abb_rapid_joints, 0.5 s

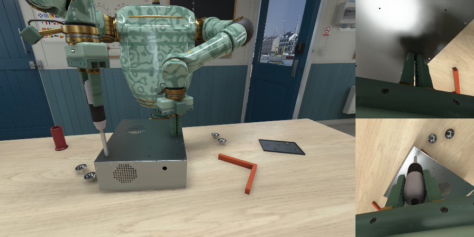R joints 108 24 -115 72 -100 91 -114, 570 -177 271, -1 -2 -100, -76 -65 1, 31. L joints 89 12 -111 84 108 -79 116, 462 31 120, 0 -1 -100, -32 95 -1, 5. Torso joints 368. Base. Camera 981 -32 364, -93 13 -35, 14 99 -1
T_ROB_R: MoveAbsJ [108.3,24.0,-114.8,71.5,-100.1,91.4,-114.3], vmax, fine, tool0;
T_ROB_R: g_MoveTo 30.8;
T_ROB_L: MoveAbsJ [88.7,12.0,-110.7,84.1,107.7,-79.2,115.6], vmax, fine, tool0;
T_ROB_L: g_MoveTo 4.6;
Set_torso [367.8];
Set_base [0.0,0.0,0.0];

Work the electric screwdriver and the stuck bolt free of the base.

T_ROB_R: MoveAbsJ [109.5,22.7,-116.7,71.1,-100.2,91.9,-136.0], vmax, fine, tool0;
T_ROB_R: g_MoveTo 21.2;
T_ROB_L: MoveAbsJ [87.6,11.7,-111.1,83.0,107.0,-78.6,115.0], vmax, fine, tool0;
T_ROB_L: g_MoveTo 3.2;
